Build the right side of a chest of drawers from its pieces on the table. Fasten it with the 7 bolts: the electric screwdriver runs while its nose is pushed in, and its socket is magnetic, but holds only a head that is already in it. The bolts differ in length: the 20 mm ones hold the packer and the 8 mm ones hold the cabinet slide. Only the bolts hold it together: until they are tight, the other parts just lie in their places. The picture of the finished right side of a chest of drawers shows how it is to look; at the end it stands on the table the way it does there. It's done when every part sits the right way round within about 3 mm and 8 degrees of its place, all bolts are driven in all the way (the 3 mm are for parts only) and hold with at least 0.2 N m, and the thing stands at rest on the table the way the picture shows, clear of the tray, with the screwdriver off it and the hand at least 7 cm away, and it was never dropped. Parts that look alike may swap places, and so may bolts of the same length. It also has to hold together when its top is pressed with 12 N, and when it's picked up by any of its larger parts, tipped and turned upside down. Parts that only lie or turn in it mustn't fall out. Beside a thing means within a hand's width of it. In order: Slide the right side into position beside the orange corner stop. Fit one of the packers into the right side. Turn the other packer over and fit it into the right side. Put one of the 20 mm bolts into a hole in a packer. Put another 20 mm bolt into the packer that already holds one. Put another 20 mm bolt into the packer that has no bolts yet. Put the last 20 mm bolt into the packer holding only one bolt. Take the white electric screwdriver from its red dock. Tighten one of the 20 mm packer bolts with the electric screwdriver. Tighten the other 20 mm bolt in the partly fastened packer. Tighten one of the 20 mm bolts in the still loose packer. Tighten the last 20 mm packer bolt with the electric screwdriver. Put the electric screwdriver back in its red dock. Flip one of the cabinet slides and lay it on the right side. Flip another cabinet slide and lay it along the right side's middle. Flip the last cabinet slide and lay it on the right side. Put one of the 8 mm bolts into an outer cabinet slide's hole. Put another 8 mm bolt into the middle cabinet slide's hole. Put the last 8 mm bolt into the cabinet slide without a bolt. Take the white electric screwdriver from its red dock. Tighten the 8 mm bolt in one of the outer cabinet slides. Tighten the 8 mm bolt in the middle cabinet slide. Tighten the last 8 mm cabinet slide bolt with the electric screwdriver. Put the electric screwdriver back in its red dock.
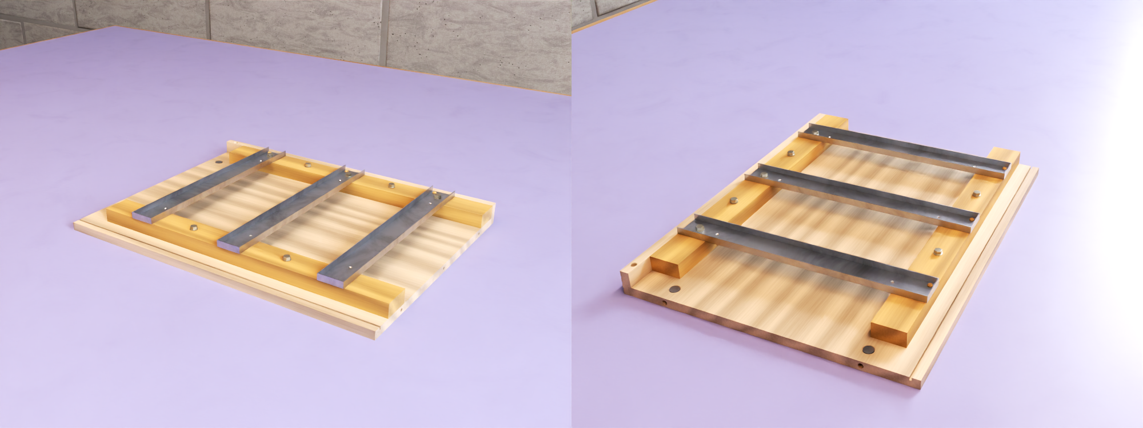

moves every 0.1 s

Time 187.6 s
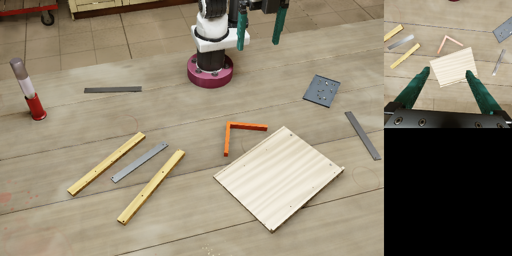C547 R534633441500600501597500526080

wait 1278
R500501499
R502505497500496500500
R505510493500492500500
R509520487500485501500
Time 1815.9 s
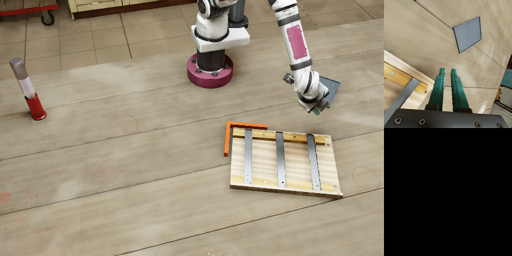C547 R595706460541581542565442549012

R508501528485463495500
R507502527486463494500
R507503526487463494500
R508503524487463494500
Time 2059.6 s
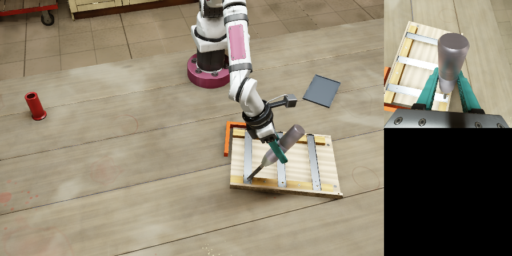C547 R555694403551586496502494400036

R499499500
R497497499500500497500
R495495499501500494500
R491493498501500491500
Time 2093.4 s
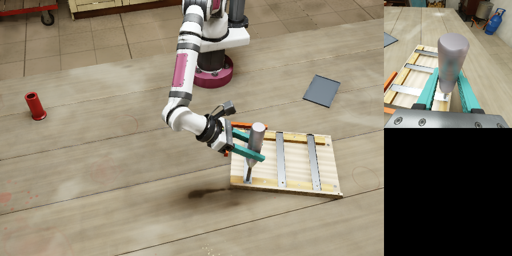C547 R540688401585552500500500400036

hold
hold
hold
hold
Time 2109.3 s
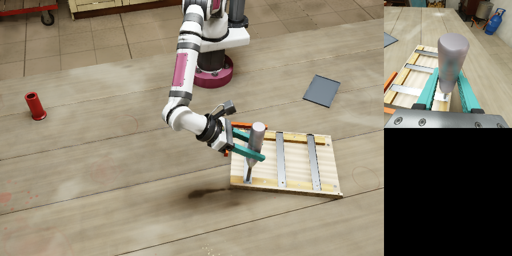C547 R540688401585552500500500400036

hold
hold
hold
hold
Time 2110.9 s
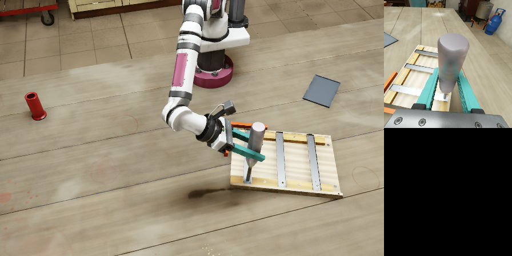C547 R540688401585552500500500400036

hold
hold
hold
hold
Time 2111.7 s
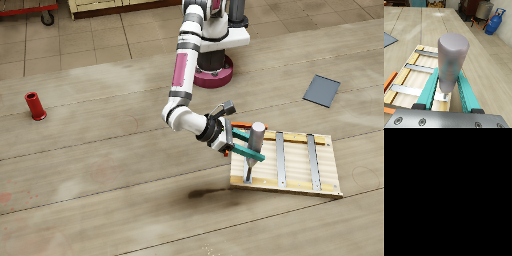C547 R540688401585552500500500400036

hold
hold
hold
hold
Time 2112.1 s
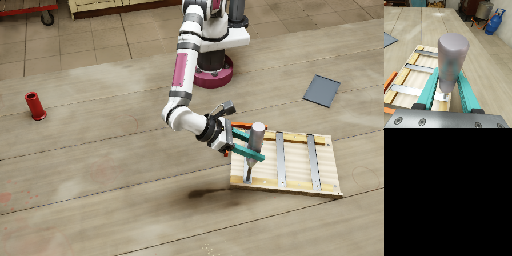C547 R540688401585552500500500400036

hold
hold
hold
hold
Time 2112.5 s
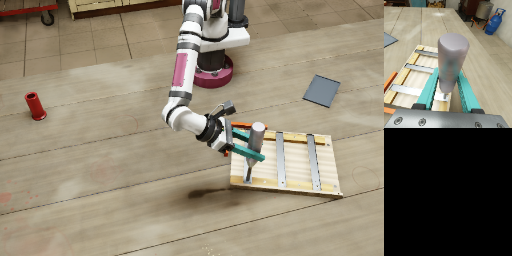C547 R540688401585552500500500400036

hold
hold
hold
hold
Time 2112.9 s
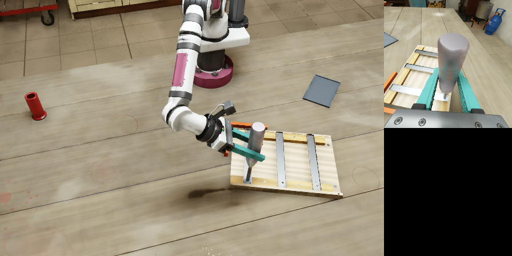C547 R540688401585552500500500400036

hold
hold
hold
hold
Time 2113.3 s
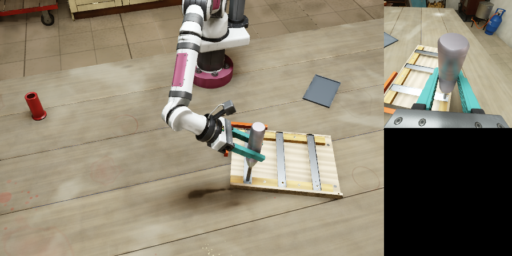C547 R540688401585552500500500400036

hold
hold
hold
hold
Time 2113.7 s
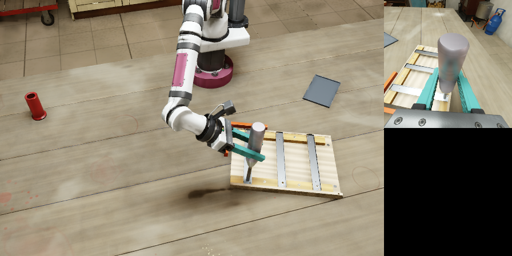C547 R540688401585552500500500400036

hold
hold
hold
hold
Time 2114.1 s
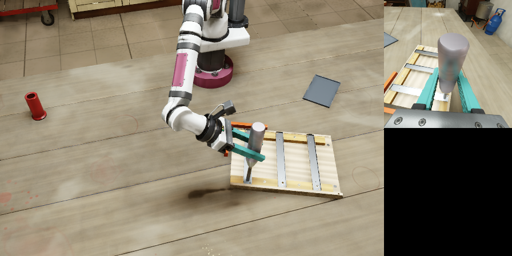C547 R540688401585552500500500400036

hold
hold
hold
hold
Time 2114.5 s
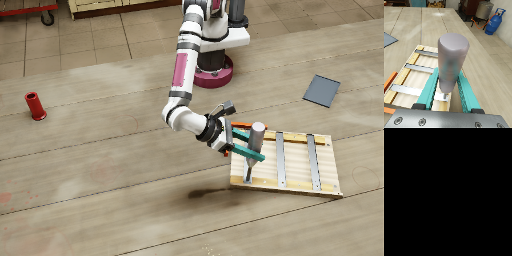C547 R540688401585552500500500400036

hold
hold
hold
hold
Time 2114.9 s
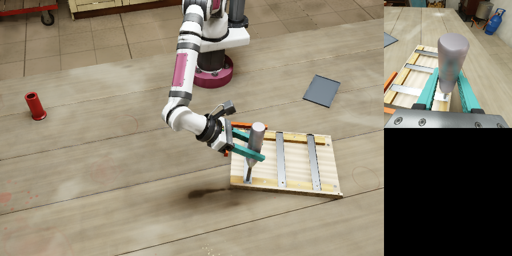C547 R540688401585552500500500400036

hold
hold
hold
hold
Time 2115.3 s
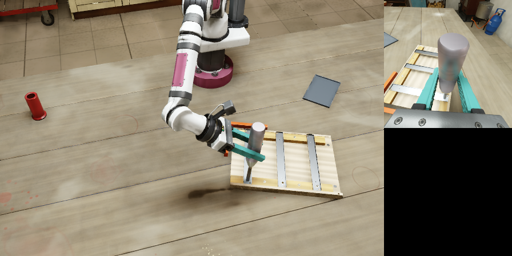C547 R540688401585552500500500400036

hold
hold
hold
hold
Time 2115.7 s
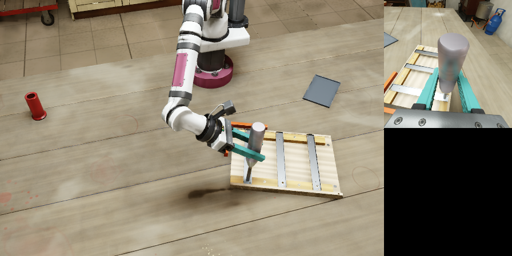C547 R540688401585552500500500400036

hold
hold
hold
hold
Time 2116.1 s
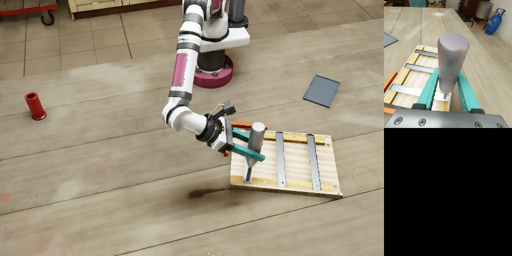C547 R540688401585552500500500400036

hold
hold
hold
hold
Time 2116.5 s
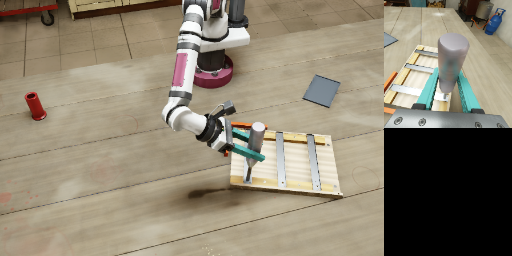C547 R540688401585552500500500400036

hold
hold
hold
hold
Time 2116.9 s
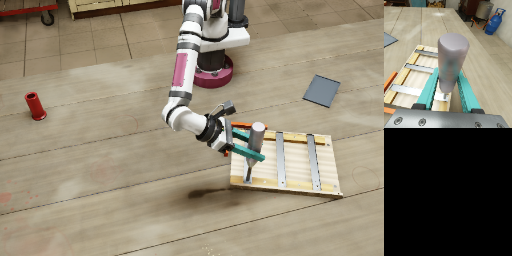C547 R540688401585552500500500400036

hold
hold
hold
hold
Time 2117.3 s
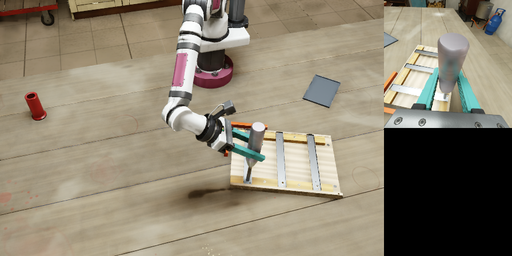C547 R540688401585552500500500400036

hold
hold
hold
hold
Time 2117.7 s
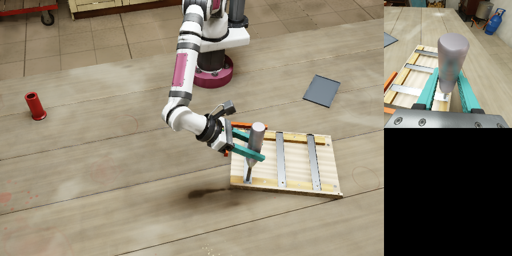C547 R540688401585552500500500400036

hold
hold
hold
hold
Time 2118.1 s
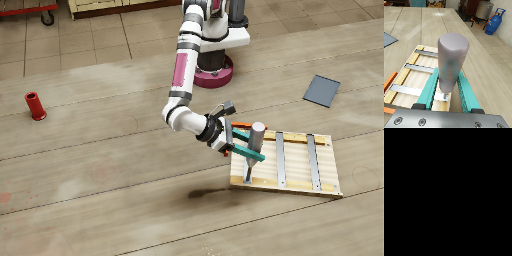C547 R540688401585552500500500400036

hold
hold
hold
hold
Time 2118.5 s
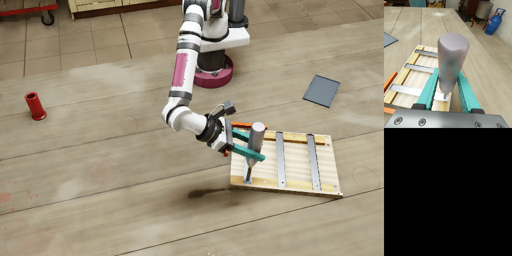C547 R540688401585552500500500400036

hold
hold
hold
hold
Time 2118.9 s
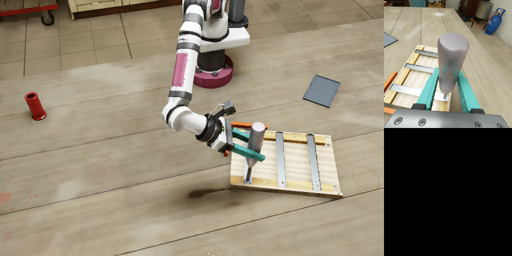C547 R540688401585552500500500400036

hold
hold
hold
hold
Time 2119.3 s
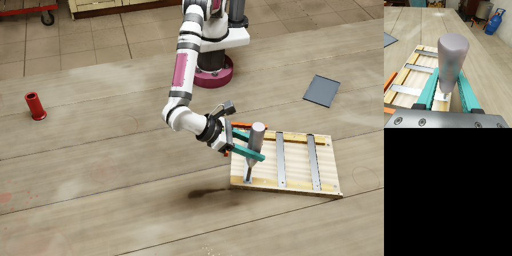C547 R540688401585552500500500400036

hold
hold
hold
hold
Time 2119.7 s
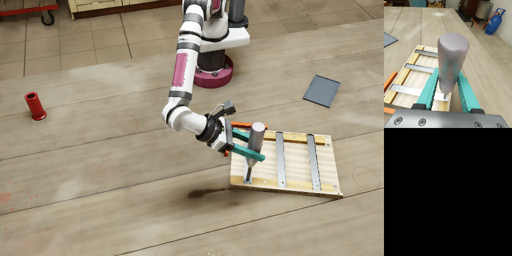C547 R540688401585552500500500400036

hold
hold
hold
hold
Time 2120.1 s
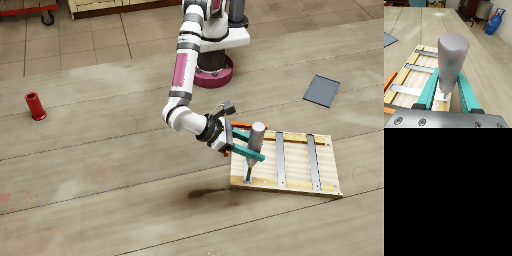C547 R540688401585552500500500400036

hold
hold
hold
hold
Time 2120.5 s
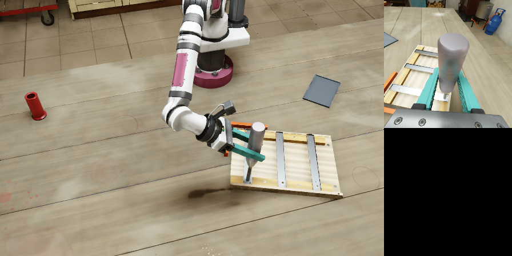C547 R540688401585552500500500400036

hold
hold
hold
R500502500
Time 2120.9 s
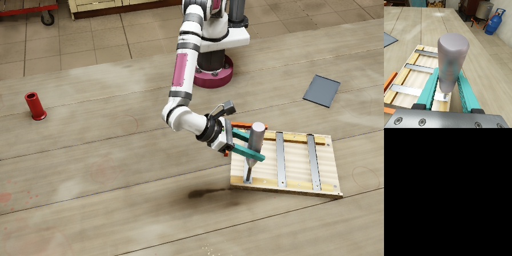C547 R540688401585552500500500400036

R500503500
hold
hold
hold
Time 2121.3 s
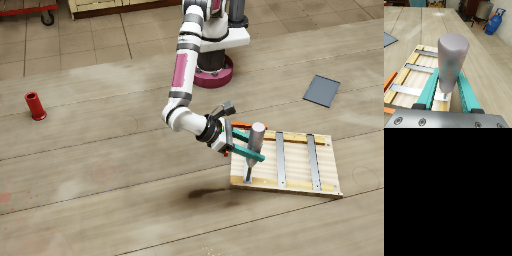C547 R540688401585552501501500400036

hold
hold
hold
hold
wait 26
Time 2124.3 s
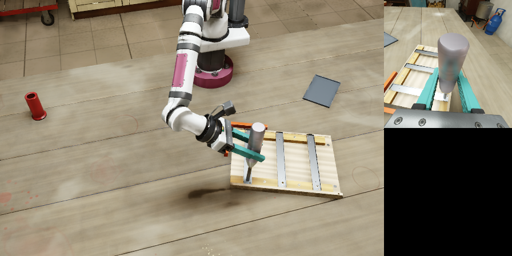C547 R540688401585552500500500400036

hold
hold
hold
hold
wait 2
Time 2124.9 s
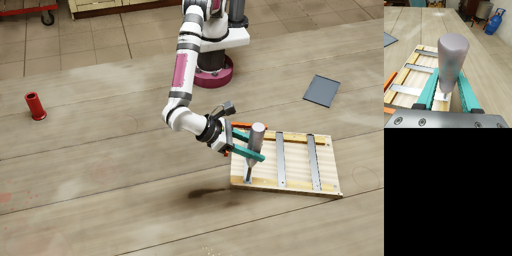C547 R540688401585552500500500400036

hold
hold
hold
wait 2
R500500500
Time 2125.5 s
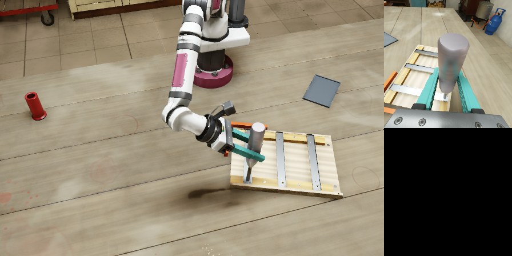C547 R540688401585552500500500400036

R500498500500500500500
R500498500
hold
hold
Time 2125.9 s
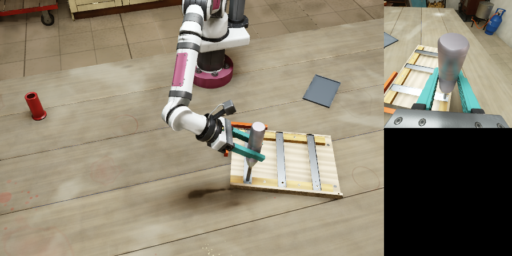C547 R540688401585552500500500400036

hold
hold
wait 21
R499499500500500499500
R497498500500500497500
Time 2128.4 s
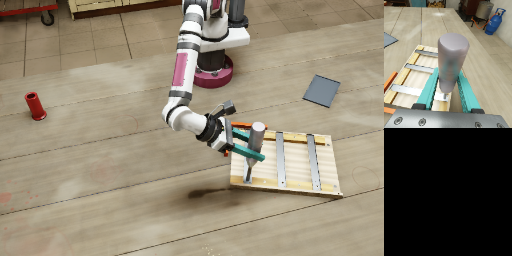C547 R540688401585552500500500400036

R494498500500500495500
R491497500500500492500
R489497500500500490500
R488498500500500489500
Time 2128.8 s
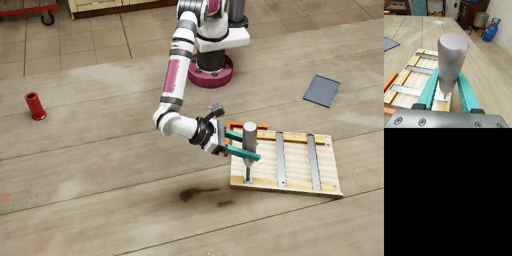C547 R536687401590543500500500400036

R488498500500500490500
R488499500501500490500
R488499500501500490500
R489499500500501489500
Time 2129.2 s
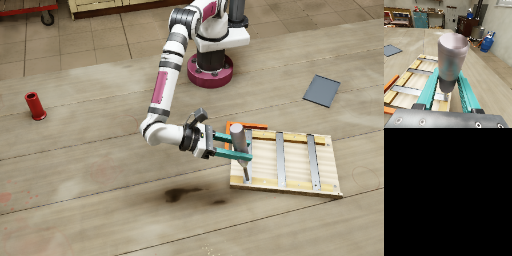C547 R531687401596529501501500400036

R489500500500500490500
R490500500500500490500
R491500500500500492500
R493501500500500493500
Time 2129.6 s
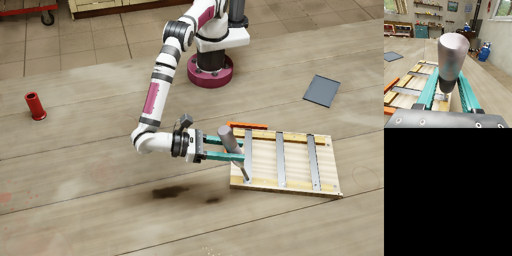C547 R527687401599517500500500400036

R495501500500500495500
R497499500500500497500
R498498501500500498500
R499496500
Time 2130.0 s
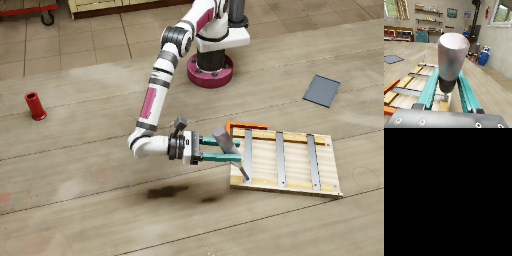C547 R525687402599511500500500400036

hold
R500497500
hold
hold
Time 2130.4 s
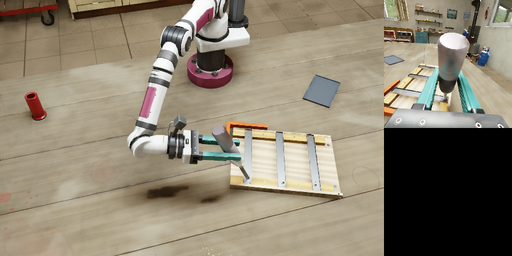C547 R525686402599510500500500400036

R500499500
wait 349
R500498500
R500497500
R500494500
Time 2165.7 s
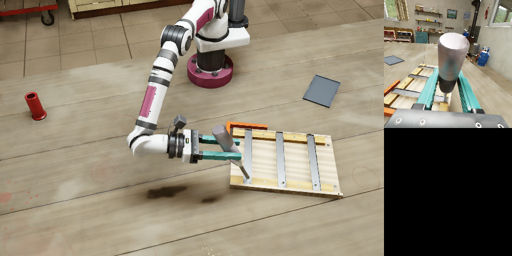C547 R525685402599510500500500400036

R500492500
R502490499500500501500
R506490499500500502500
R516492499501499507500
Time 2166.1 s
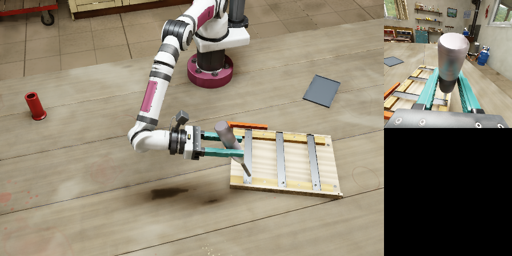C547 R527682401599513500500500400036

R526495499501498512500
R537499498501498518500
R545501496500498522500
R549503496500498525500
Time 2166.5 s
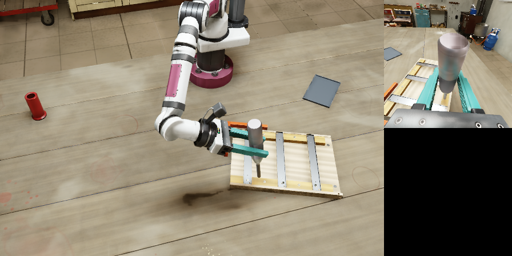C547 R543682400592539504503502400036

R550504497500497526500
R551506498500498525500
R551507498499498524500
R550508499499498523500
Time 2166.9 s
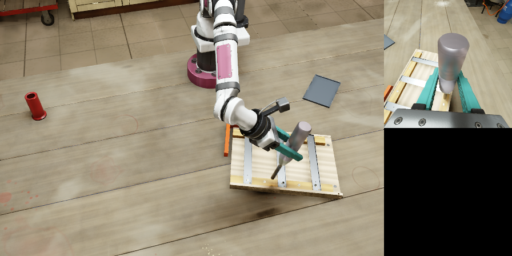C547 R565685400572569507506504400036

R548508500499498522500
R541508500499498518500
R532509500498499513500
R521509499499500508500
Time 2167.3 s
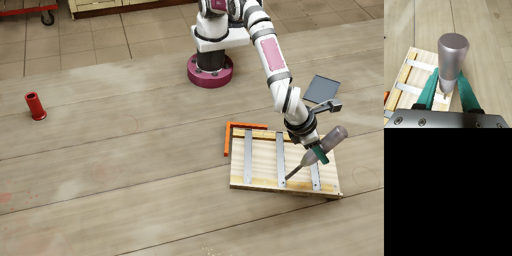C547 R580689400553584507508504400036

R511507499499500504500
hold
hold
hold
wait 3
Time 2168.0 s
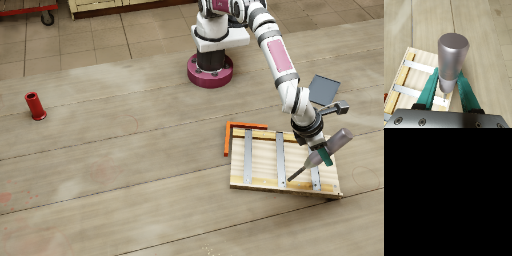C547 R582691400552585507508504400036

R500500500500500501500
hold
R500499500
hold
hold
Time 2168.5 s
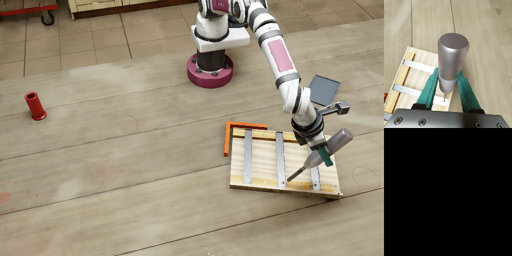C547 R582691400551586507508504400036

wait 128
R498499500
R497500501
R495502501
R494503501499499500500
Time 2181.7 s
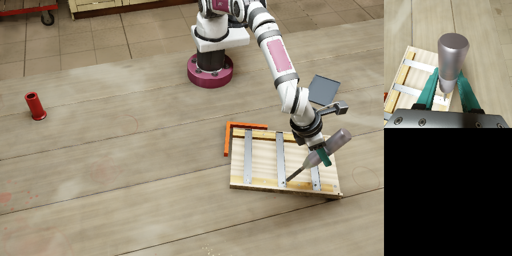C547 R581692400551586507507504400036

R494502501
R496501501499500500500
hold
hold
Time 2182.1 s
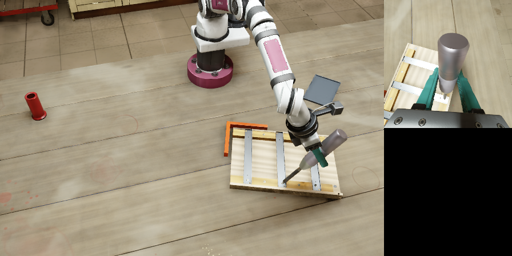C547 R579693400551586506508502400036

hold
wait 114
R499500499
hold
R499500499
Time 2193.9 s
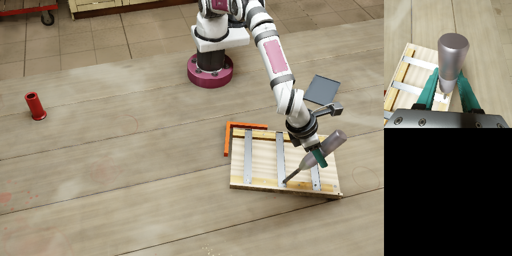C547 R579693400551586506508502400036

hold
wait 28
R499500500
R499501500
hold
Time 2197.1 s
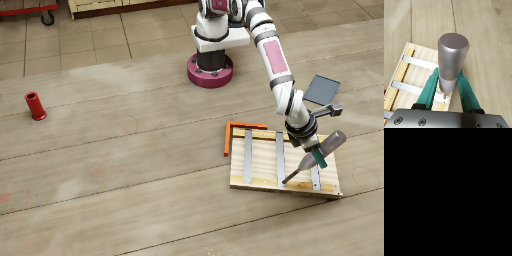C547 R579693400551586506508502400036

hold
hold
hold
hold
